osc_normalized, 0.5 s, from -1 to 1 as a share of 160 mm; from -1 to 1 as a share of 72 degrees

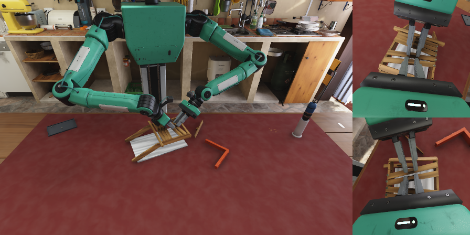R 472 0 100, -20 56 -81, 94 34 0, 17. L 462 36 100, 29 -75 -59, -93 -36 0, 16. Base. Camera 1194 -165 700, -77 21 -60, 25 97 1

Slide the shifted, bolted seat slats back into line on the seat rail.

[0.000, 0.000, 0.000, 0.000, 0.000, 0.000, 0.84, 0.000, 0.000, 0.000, 0.000, 0.000, 0.000, 1.00, 0.000, 0.000, 0.000]
